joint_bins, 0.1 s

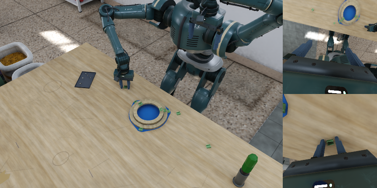R joints 96 44 -123 112 -97 62 33, 399 -194 772, 0 0 -100, 58 -81 0, 33. L joints -8 137 52 108 -32 102 -129, 285 207 1216, 0 0 -100, 0 -100 0, 110. Torso joints 335. Base. Camera 1043 619 1759, -48 -51 -72, -70 71 -3

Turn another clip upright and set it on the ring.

128 128 128 128 128 128 128 0 128 128 128 128 128 128 128 255 128 128 128 128
